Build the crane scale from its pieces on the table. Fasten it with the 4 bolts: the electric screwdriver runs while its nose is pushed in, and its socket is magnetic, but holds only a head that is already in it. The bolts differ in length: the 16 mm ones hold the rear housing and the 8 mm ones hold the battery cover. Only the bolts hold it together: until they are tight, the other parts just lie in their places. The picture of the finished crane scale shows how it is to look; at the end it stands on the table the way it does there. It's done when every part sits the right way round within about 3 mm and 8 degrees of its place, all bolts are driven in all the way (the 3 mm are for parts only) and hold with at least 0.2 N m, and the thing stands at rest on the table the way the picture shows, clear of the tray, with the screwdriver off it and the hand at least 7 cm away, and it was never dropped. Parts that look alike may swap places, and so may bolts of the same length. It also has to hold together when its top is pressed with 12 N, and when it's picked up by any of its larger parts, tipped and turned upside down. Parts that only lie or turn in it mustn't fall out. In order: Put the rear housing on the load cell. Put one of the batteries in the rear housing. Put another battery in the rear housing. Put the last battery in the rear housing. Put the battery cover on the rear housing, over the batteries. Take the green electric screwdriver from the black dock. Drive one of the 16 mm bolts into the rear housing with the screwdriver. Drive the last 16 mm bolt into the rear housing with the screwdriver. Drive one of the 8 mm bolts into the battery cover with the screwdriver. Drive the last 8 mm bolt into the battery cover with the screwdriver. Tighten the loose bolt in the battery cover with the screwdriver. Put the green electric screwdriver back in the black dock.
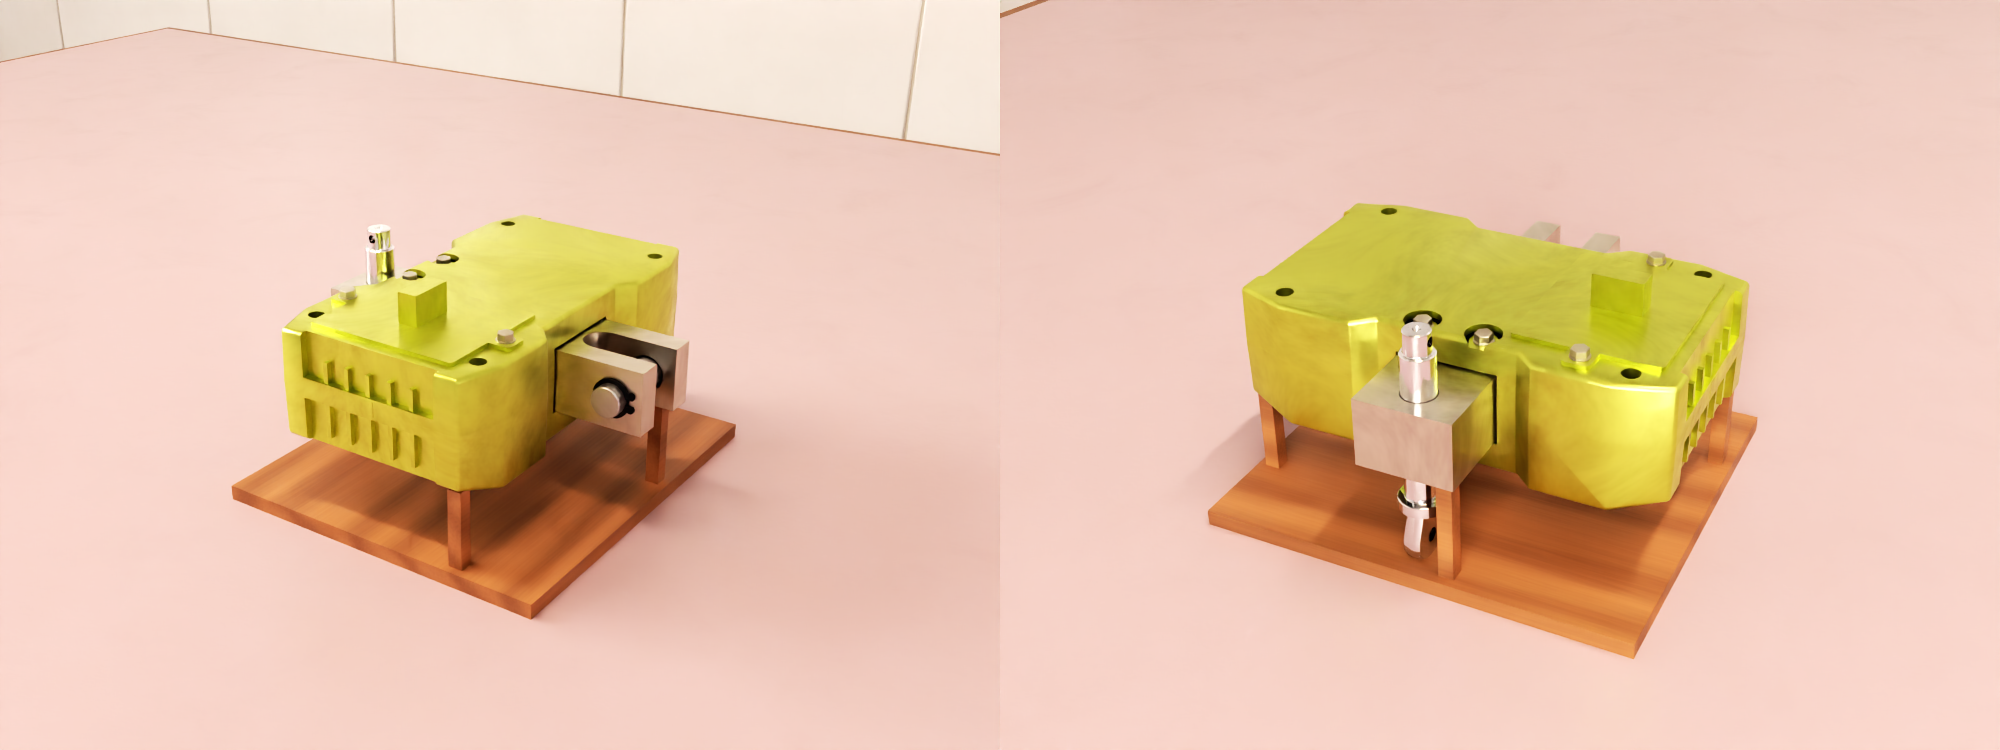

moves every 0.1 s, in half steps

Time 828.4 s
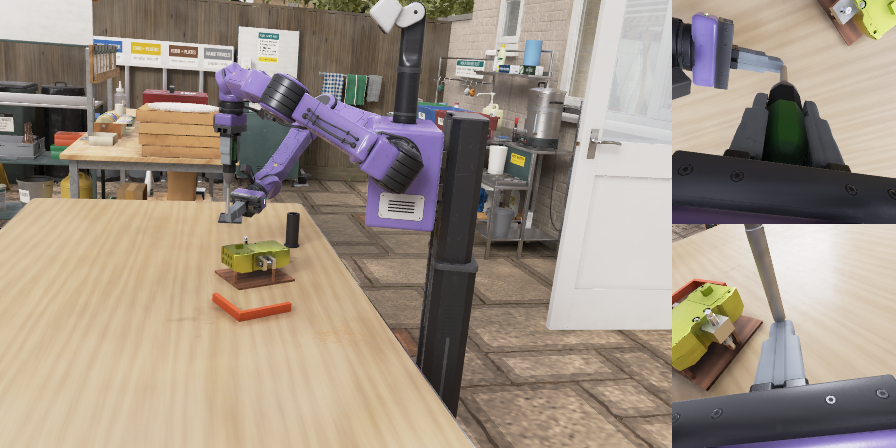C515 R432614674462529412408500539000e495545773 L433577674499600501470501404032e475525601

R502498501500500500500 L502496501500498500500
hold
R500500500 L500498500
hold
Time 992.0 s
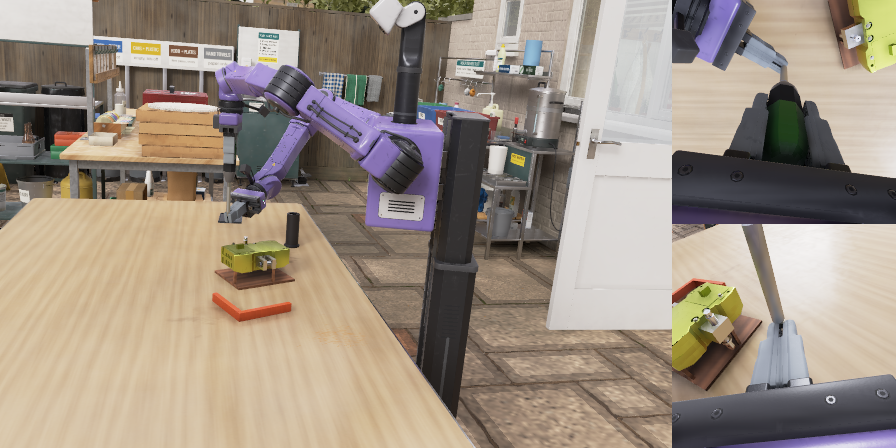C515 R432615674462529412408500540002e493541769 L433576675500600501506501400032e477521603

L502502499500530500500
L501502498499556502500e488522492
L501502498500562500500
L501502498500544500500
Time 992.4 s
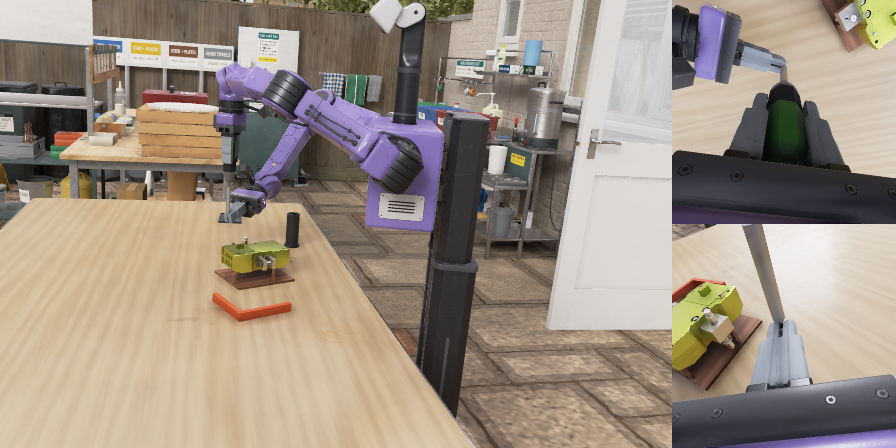C515 R432615674462529412408500540002e493541769 L433576675499600501476501403032e476524602

hold
hold
hold
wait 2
L500502500500504500500
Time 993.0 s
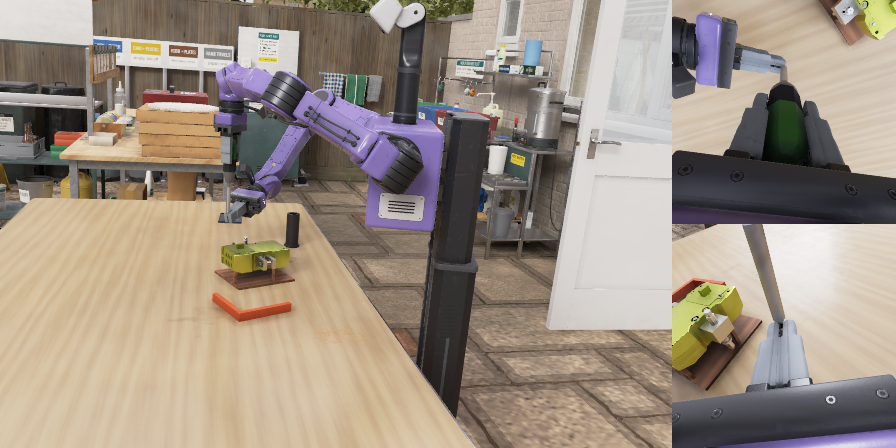C515 R432615674462529412408500540002e493541769 L433576675499600501471501404032e476524602

L500498500500518500500
L500496500500534500500
L501496498500544500500e490518497
L501498498500548500500
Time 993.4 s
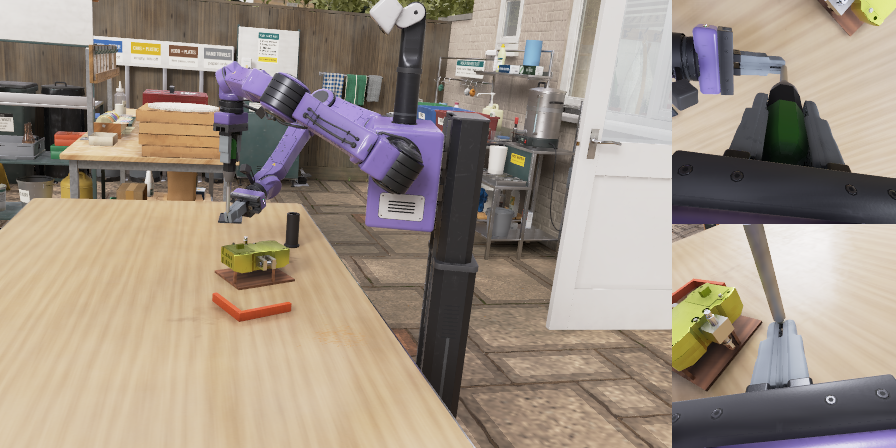C515 R432614674462529412408500540002e493541769 L433576675499600501455501410032e475526601

L502500499500548500500
L502498499500546500500
L502498499498546499500
L502498501498546499500e492518500
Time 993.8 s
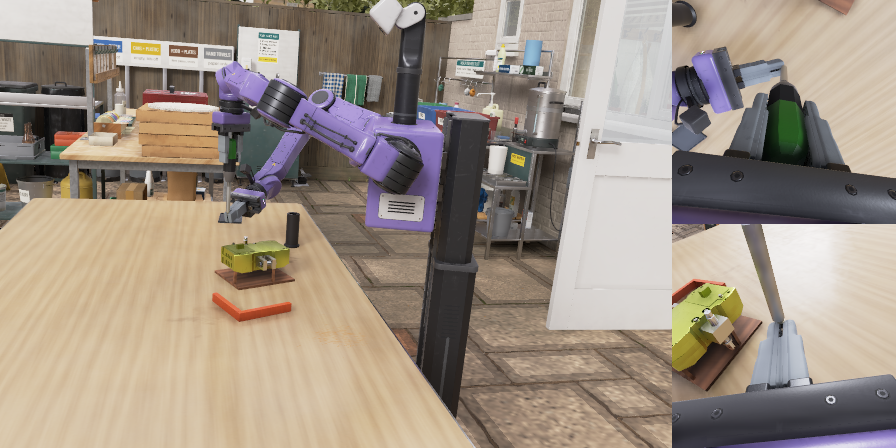C515 R432614674462528412408500540002e493541769 L433576675500600501431501427032e474528601

L502500501500548500500
L499500502500548500500
L499500502500546500500
L499498502500546500500
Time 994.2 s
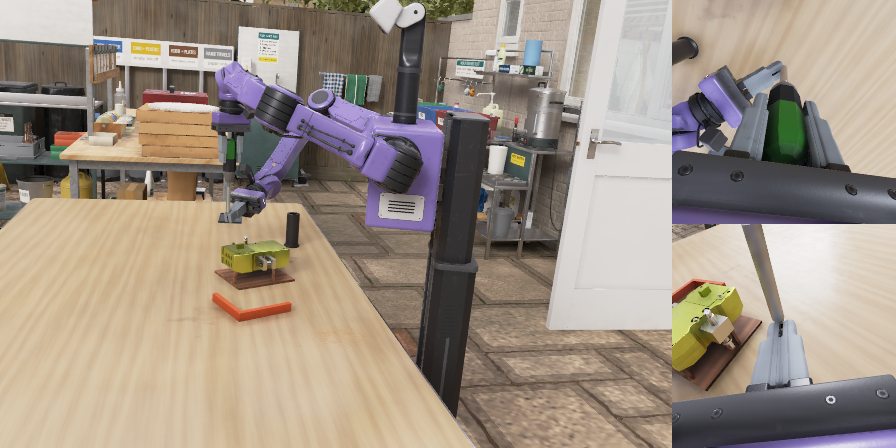C515 R432615674462529412408500540002e493541769 L433576675500600501413501451032e472532601

L499498502500546500500e492522500
L498498499500546500500
L499500498500546500500
L501500496500540500500
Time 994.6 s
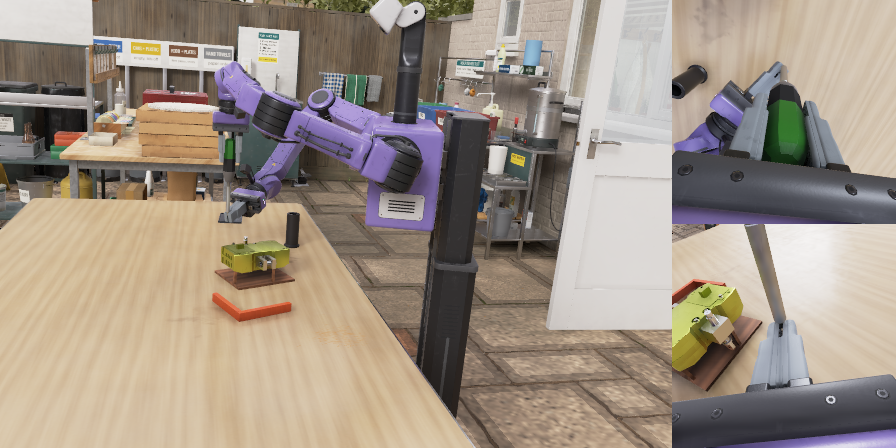C515 R432614674462528412408500540002e493541769 L433576676501600501402501478032e471535601

L501498496500508500500
L502498499500470500500
L502498501498444499500e507482504
L502498501498438499500
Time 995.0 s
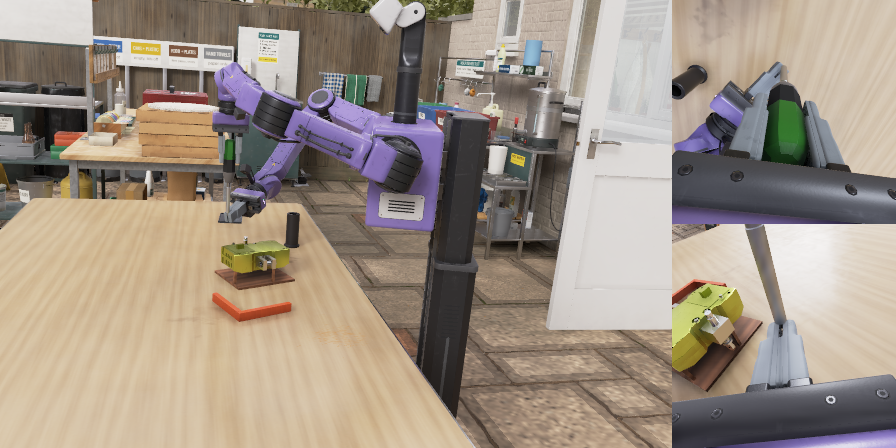C515 R432614674462528412408500539002e493541769 L433577675501600501405501470032e471534600

L502496501498456499500
hold
L502496499
hold
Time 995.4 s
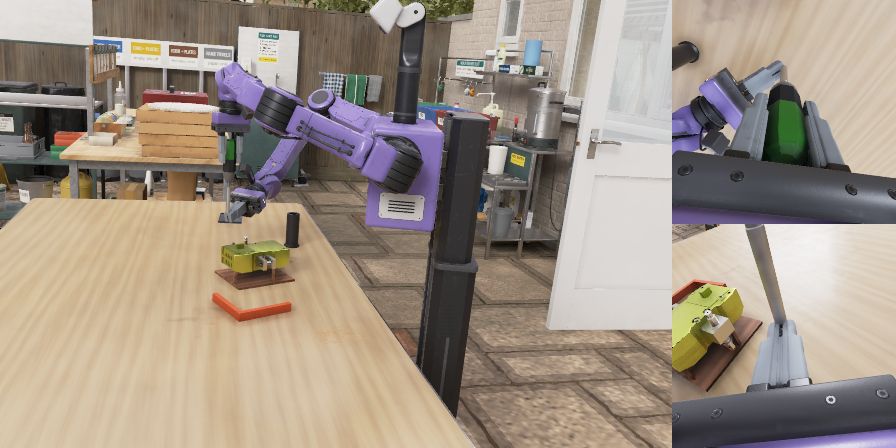C515 R432614674462528412408500539001e493541769 L433576675500600501412501452032e472532601

hold
hold
L501498498500496500500
L502498499500486500500
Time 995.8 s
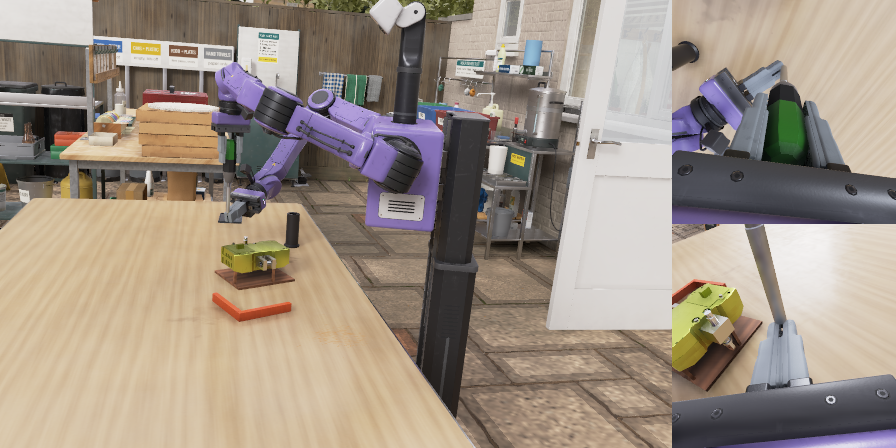C515 R432614674462528412408500540002e493541769 L433577675500600501412501452032e472532600

L502498499500468500500
L502498499498438499500e509480505
L502498501499412498500
L502498501499400498500
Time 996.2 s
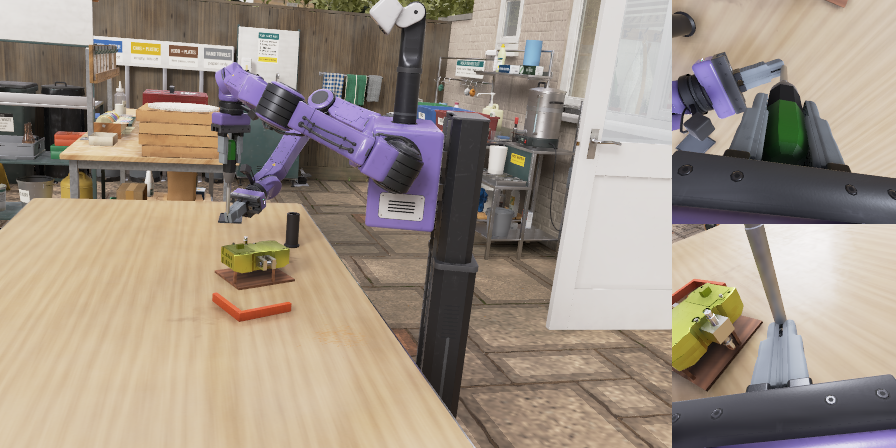C515 R432615674462528412408500539001e493541769 L433577675500600501433501426032e473529601

L504498501500408500500e516468509
L504498499500440500500
L502498499500472500500
hold
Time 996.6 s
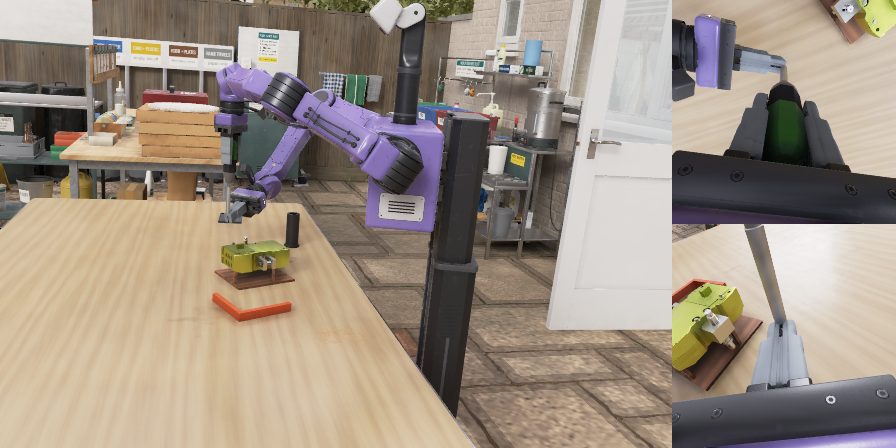C515 R432614674462528412408500539001e493541769 L433577675499600501470501405032e476525601

hold
hold
hold
R500500500500500500514
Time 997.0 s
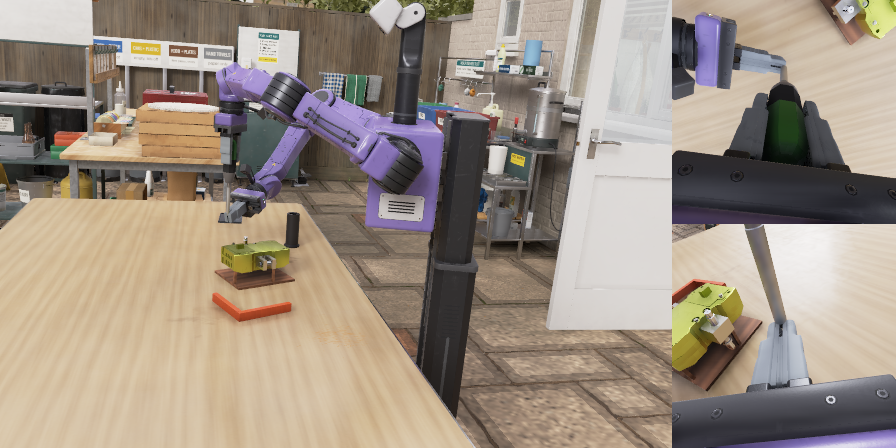C515 R432614674462528412408500540007e493541769 L433577675499600501470501405032e476525601

R500500500500500500513
hold
hold
hold
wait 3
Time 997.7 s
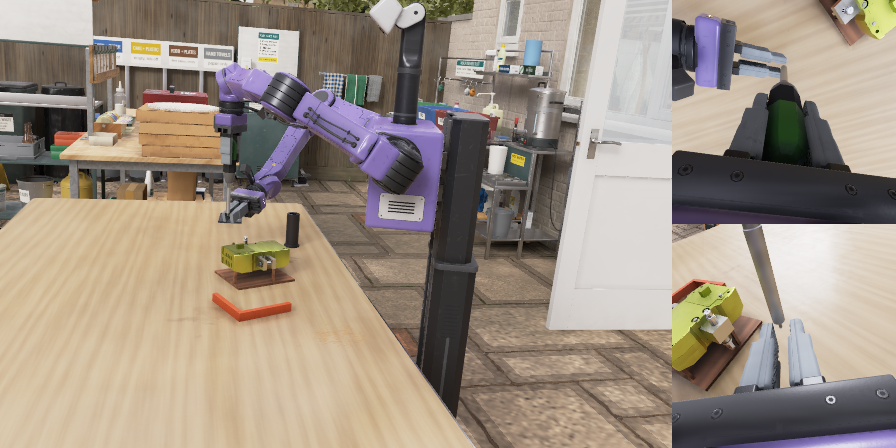C515 R432615674462528412408500540014e493541769 L433577675499600501470501405032e476525602

hold
hold
hold
hold
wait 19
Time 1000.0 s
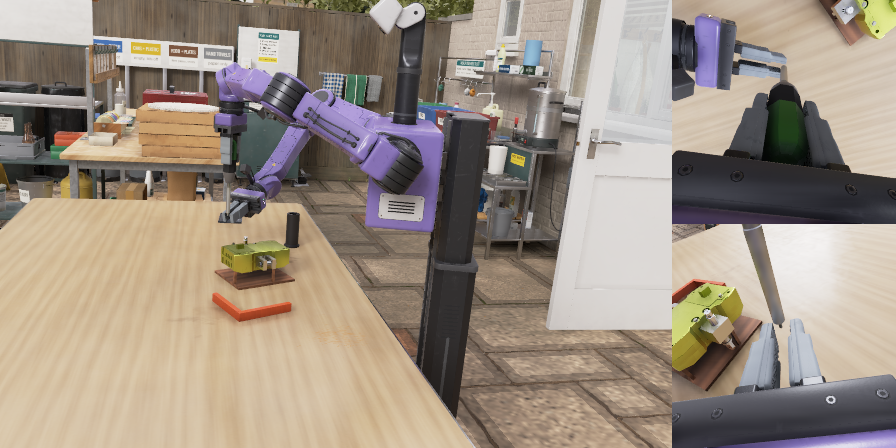C515 R432615674462528412408500540014e493541769 L433577675499600501470501405032e476525602

hold
hold
hold
hold
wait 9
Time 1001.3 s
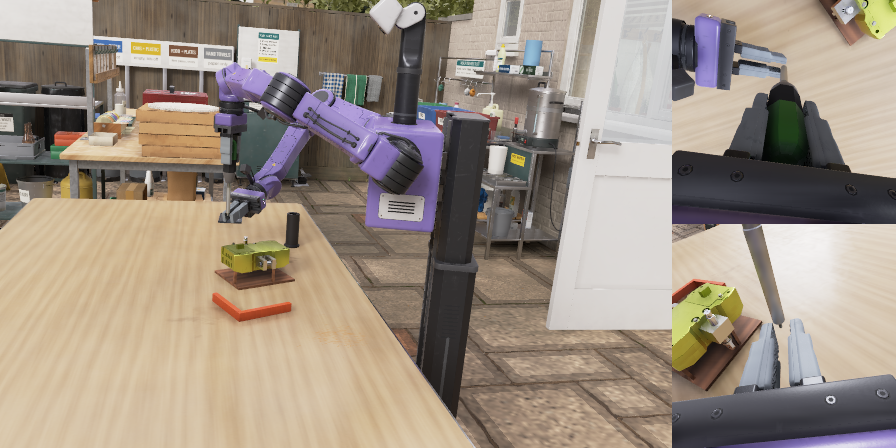C515 R432615674462528412408500540014e493541769 L433577675499600501470501405032e476525602

hold
hold
hold
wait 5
L502492501
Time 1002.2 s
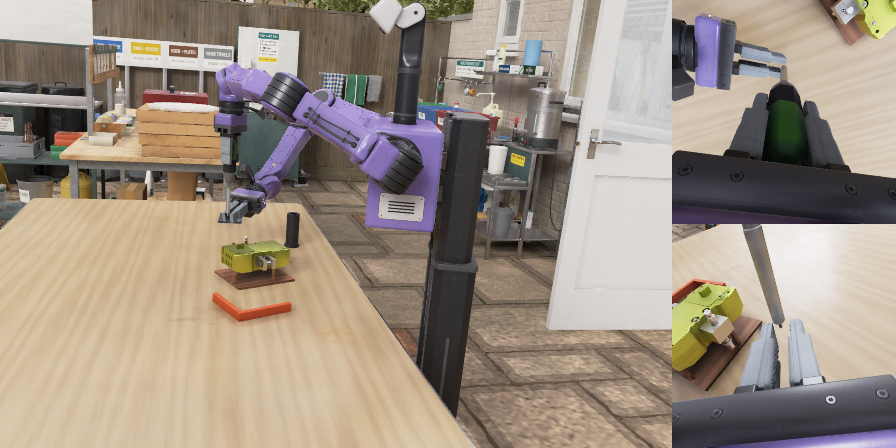C515 R432615674462528412408500540014e493541769 L433577675499600501470501405032e476525602

L502474499
L505456489
L517444463
R502498499 L528450433e520472433
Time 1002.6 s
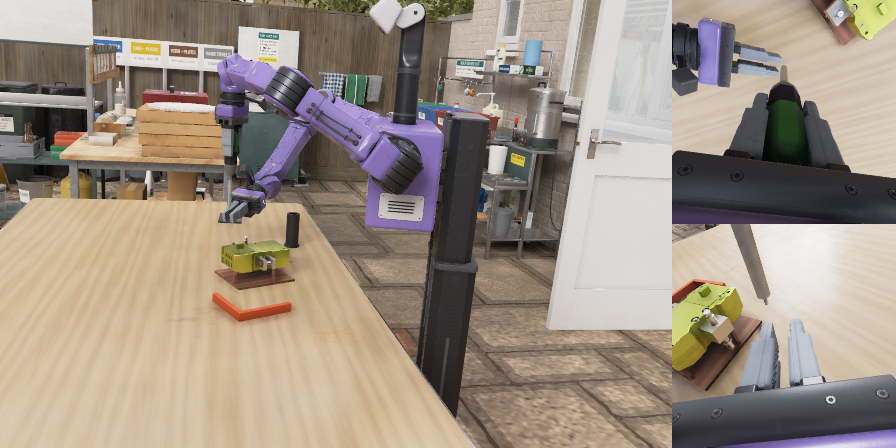C515 R432615675462528412408500540014e493541769 L434570671499600501470501405032e477522600

L539468405
L543490390e525492388
L544506386499500498500
L544514386
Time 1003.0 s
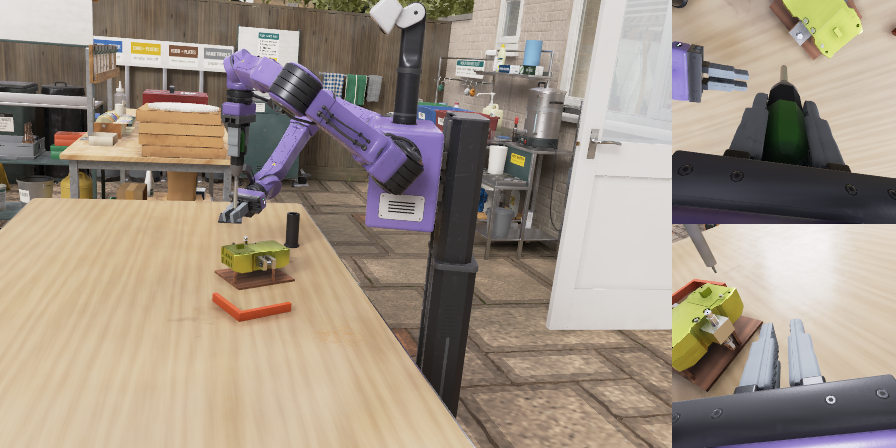C515 R432614674462528412408500540014e493541769 L442568652499600502470501405032e482519581

L544518388e541518389
L546524388
L545530390
L544538396e549540404
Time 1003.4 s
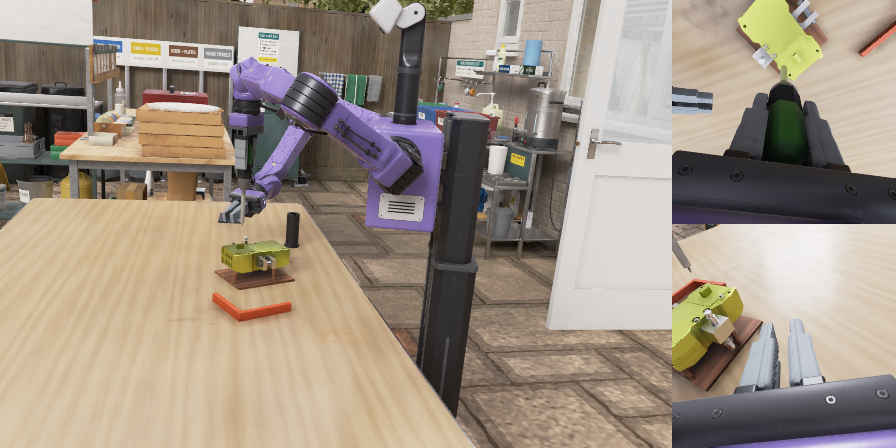C515 R432614674462528412408500540014e493541769 L450573632499600501470501405032e490523561

L536544413
L528548435
L516544461
L508536481
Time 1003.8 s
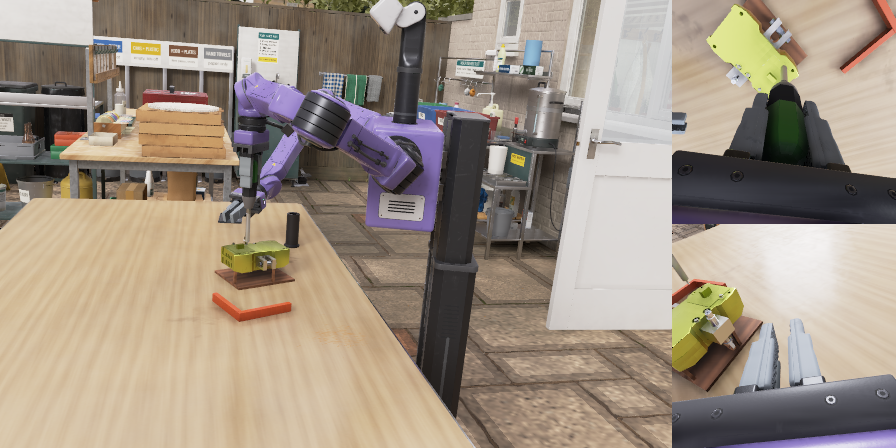C515 R432614674462529412408500540014e493541769 L454581621500600501470501405032e497530549

L504522495
hold
hold
hold
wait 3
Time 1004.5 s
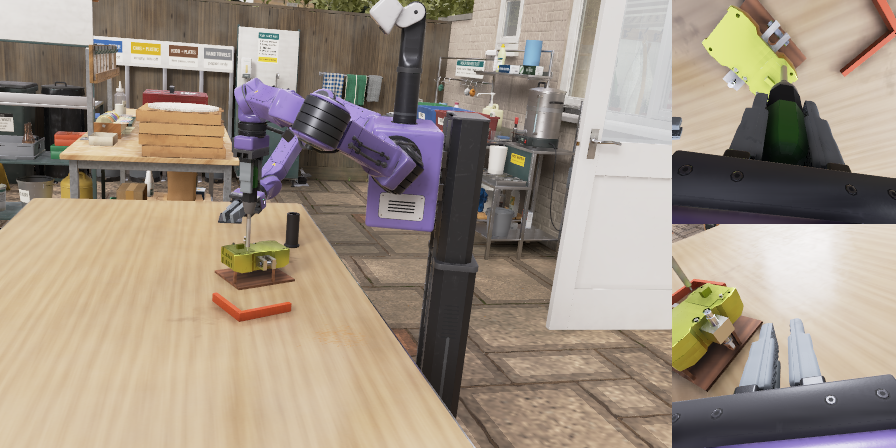C515 R432614674462528412408500540014e493541769 L454584621500600501470501405032e497532548

hold
hold
hold
hold
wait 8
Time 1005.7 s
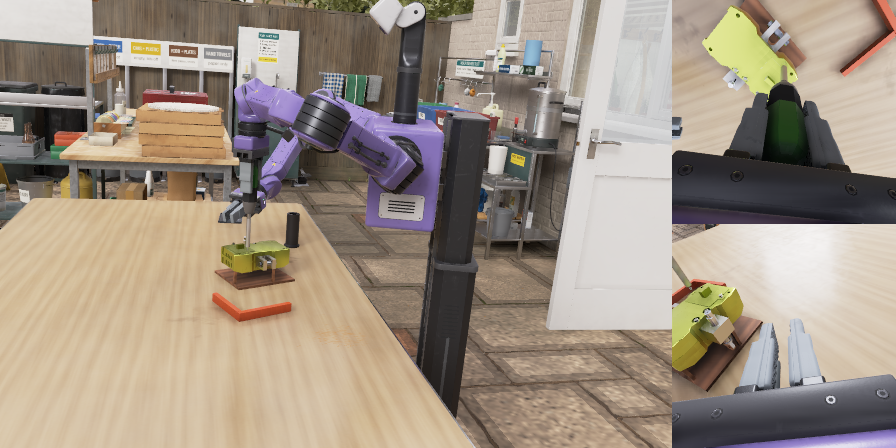C515 R432614674462528412408500540014e493541769 L454584621500600501470501405032e497532548

hold
hold
hold
hold
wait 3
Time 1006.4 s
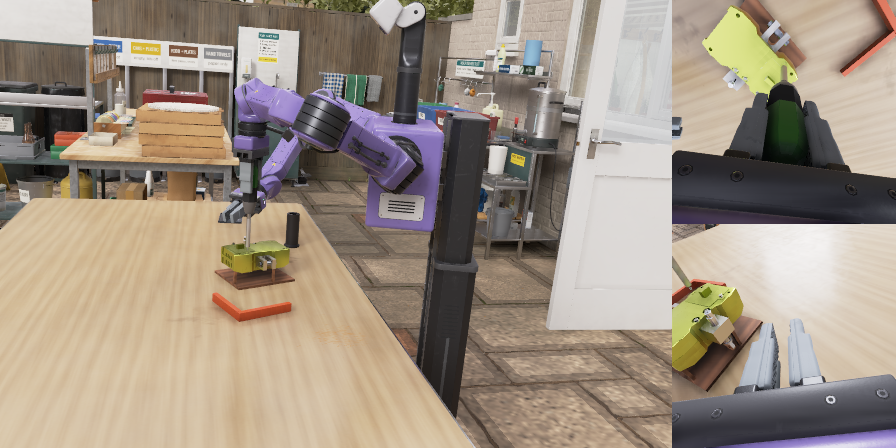C515 R432614674462528412408500540014e493541769 L454584621500600501470501405032e497532548

hold
hold
hold
hold
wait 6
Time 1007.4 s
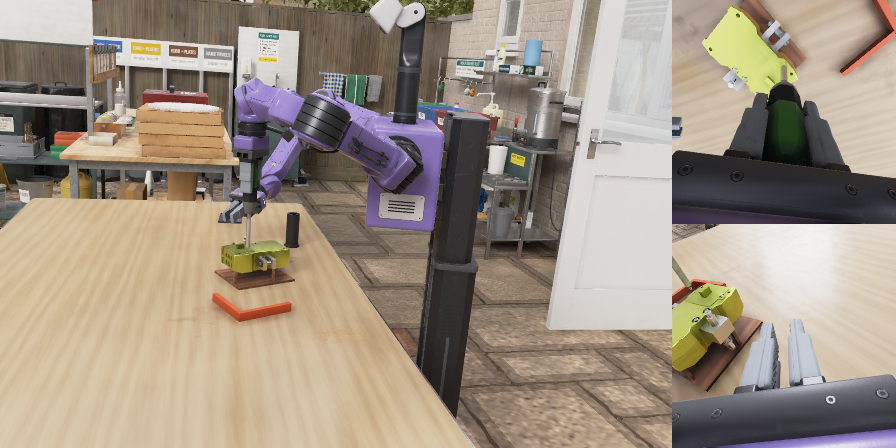C515 R432614674462528412408500540014e493541769 L454584621500600501470501405032e497532548

hold
hold
hold
hold
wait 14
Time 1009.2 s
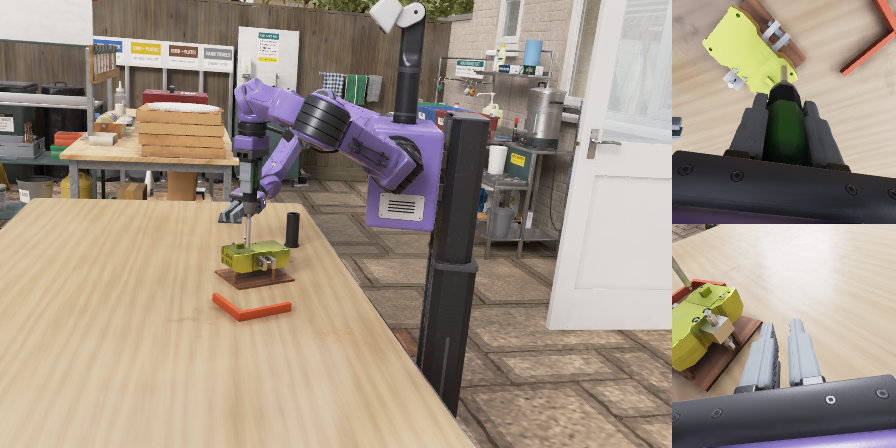C515 R432614674462528412408500540014e493541769 L454584621500600501470501405032e497532548

hold
hold
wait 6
L500498500
L498500499
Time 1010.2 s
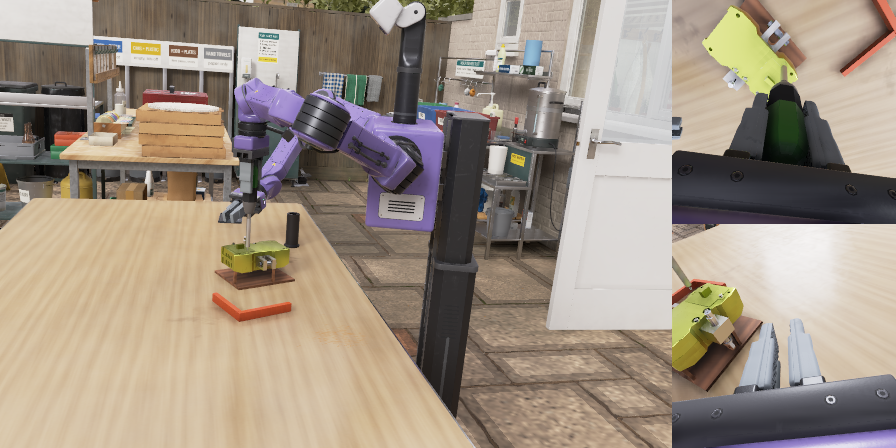C515 R432614674462528412408500540014e493541769 L454584621500600501470501405032e497532548

L496500499
L498502499
L500502500
L502504501
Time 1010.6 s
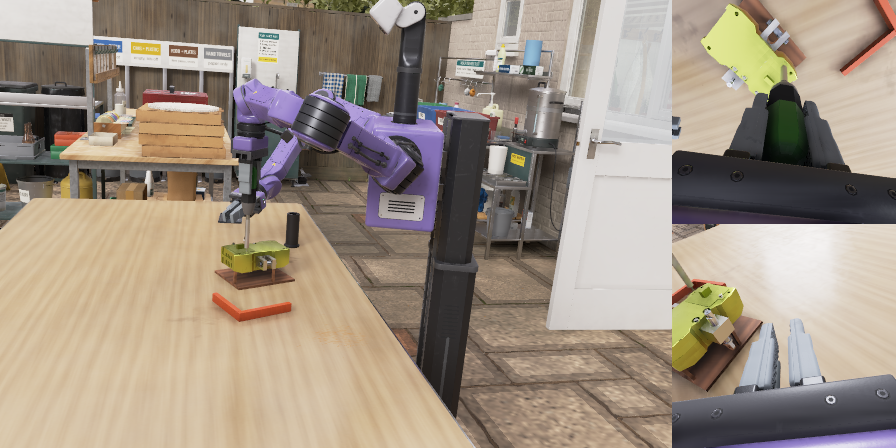C515 R432614674462528412408500540014e493541769 L454584621500600501470501405032e497532548

hold
L500502500
L500502500
L500502500
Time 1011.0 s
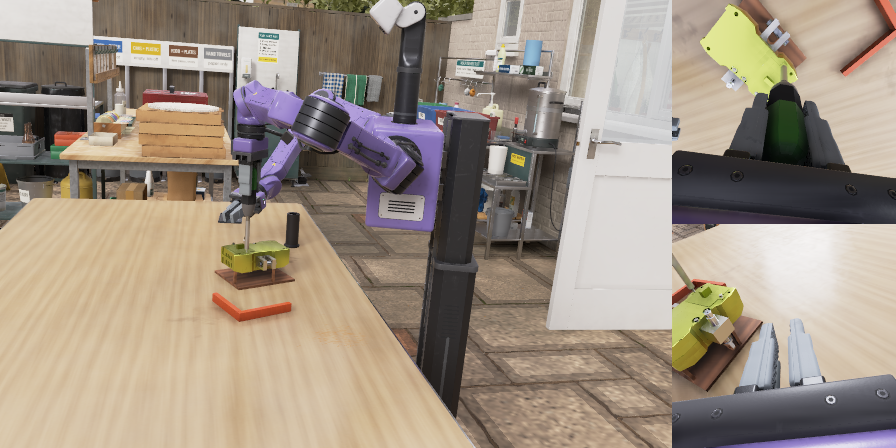C515 R432614674462528412408500540014e493541769 L454585621500600501470501405032e497532548

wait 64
L502498501
L502496501
hold
L502496501
hold
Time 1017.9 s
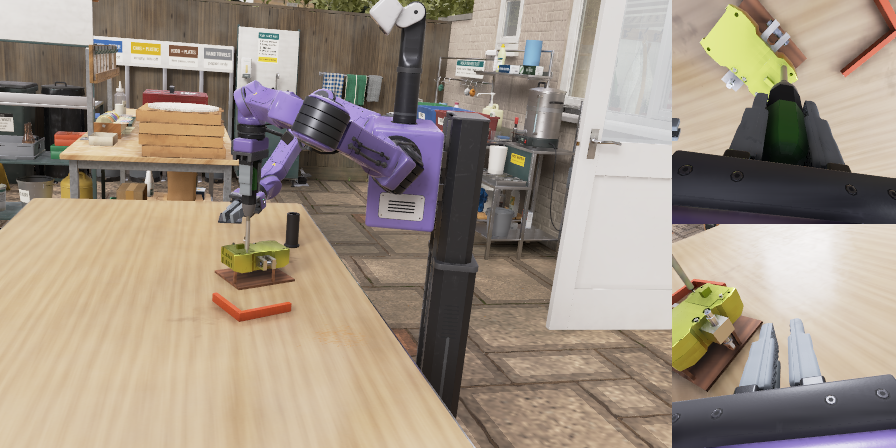C515 R432614674462528412408500540014e493541769 L454585621500600501470501405032e497532548

L502498501
L502500501
hold
L500502500
hold
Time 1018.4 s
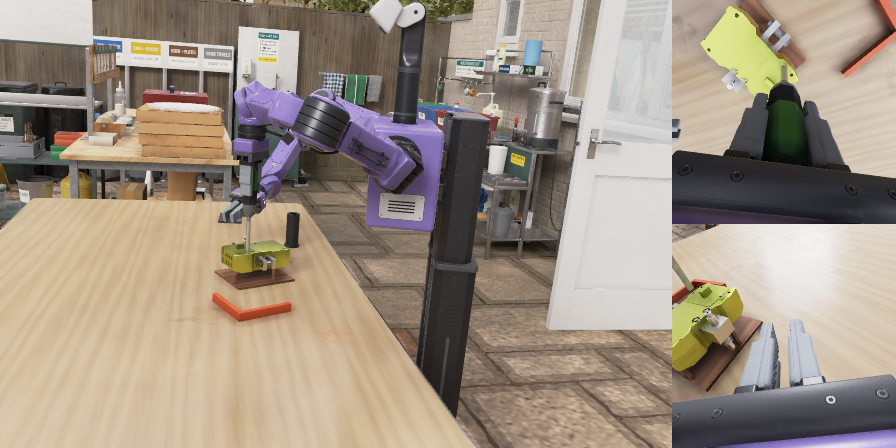C515 R432614674462528412408500540014e493541769 L454585621500600501470501405032e497532548

L500502500
hold
hold
L500498500
L499498498
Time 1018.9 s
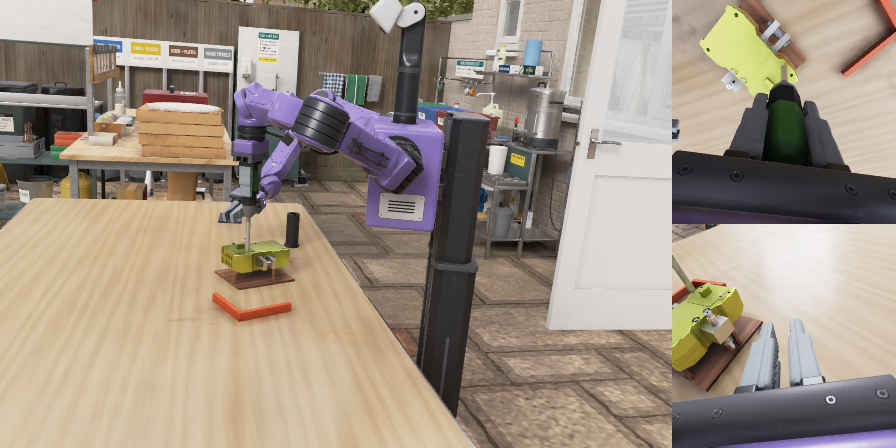C515 R432614674462528412408500540014e493541769 L454586621500600501470501405032e497532548

hold
L498498499
hold
L500500500
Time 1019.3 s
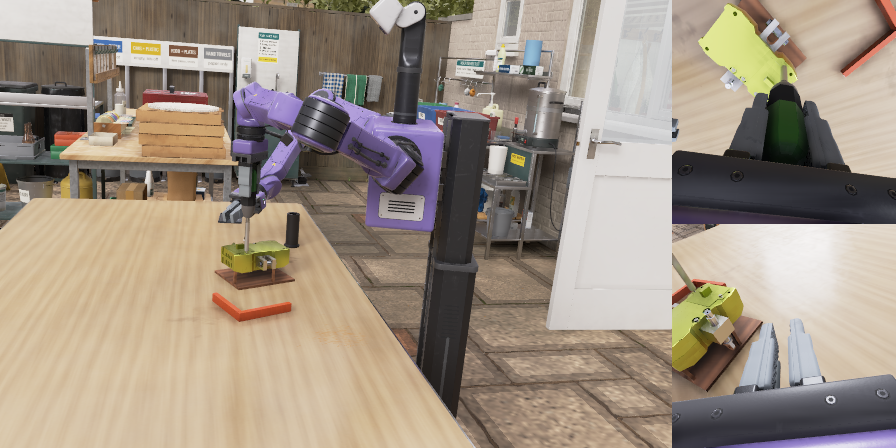C515 R432614674462528412408500540014e493541769 L454586621500600501470501405032e497532548

hold
hold
L502500501
L502502501
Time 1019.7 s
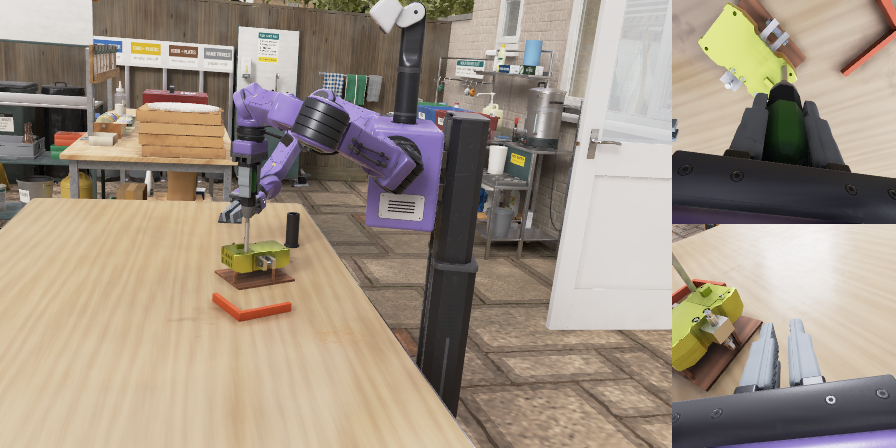C515 R432614674462528412408500540014e493541769 L454586620500600501470501405032e497533548

hold
L500498500
hold
hold
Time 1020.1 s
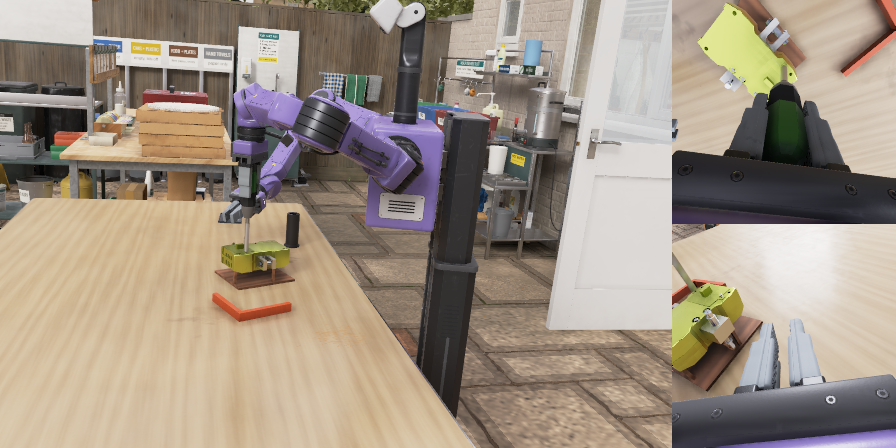C515 R432614674462528412408500540014e493541769 L454586620500600501470501405032e497533548

hold
hold
hold
hold
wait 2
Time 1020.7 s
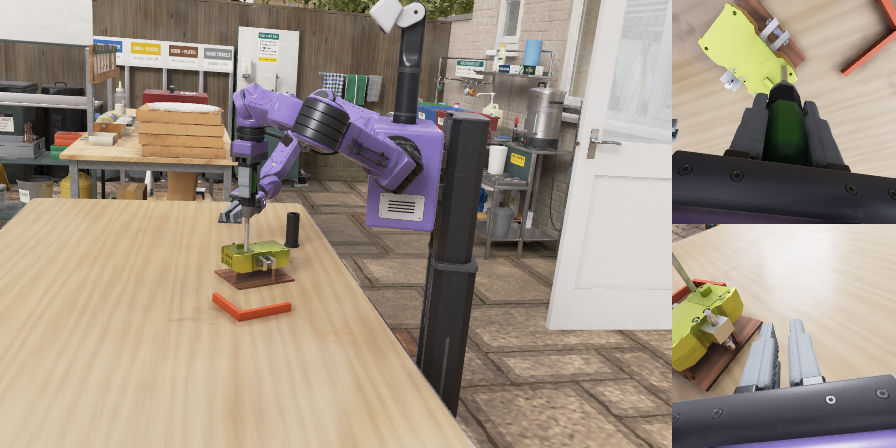C515 R432614674462528412408500540014e493541769 L454586620500600501470501405032e497533548

hold
hold
hold
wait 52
L502500501
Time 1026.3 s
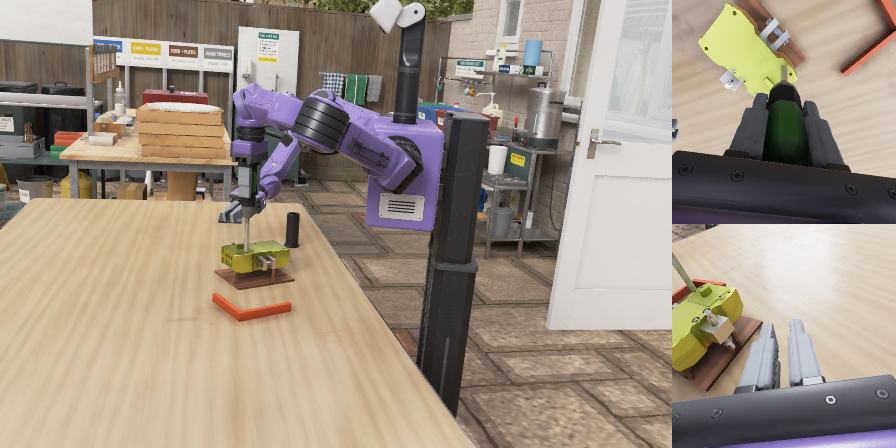C515 R432614674462528412408500540014e493541769 L454586620500600501470501405032e497533548

L502504501
L502508501
L500510500
L500510500
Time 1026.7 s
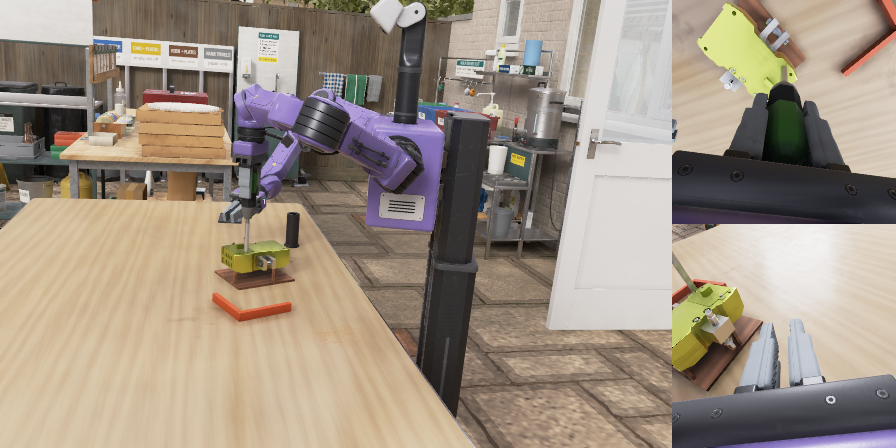C515 R432614674462528412408500540014e493541769 L454587621499600501470500405032e497533548

L500510500
hold
hold
L501508498
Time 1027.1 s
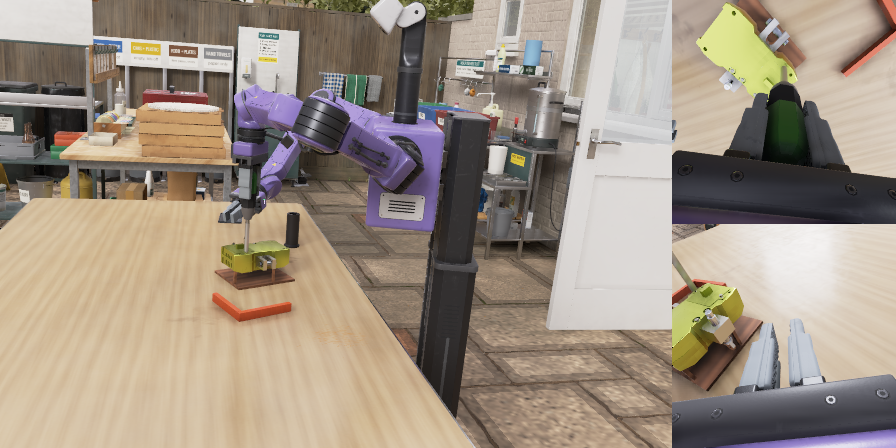C515 R432614674462528412408500540014e493541769 L454587621499600501470500405032e497533548

hold
hold
L500508500
hold
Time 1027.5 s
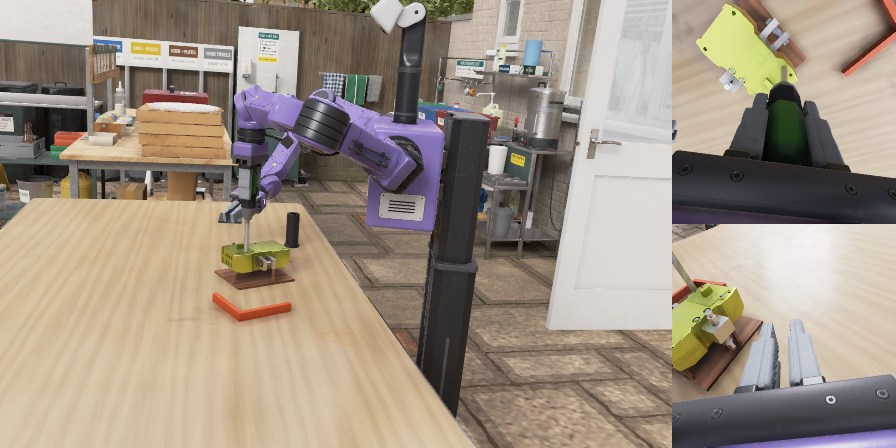C515 R433614674462528412408500540014e493541769 L454587620499600501470501405032e497533548

L500508500
hold
L500508500
L500510500
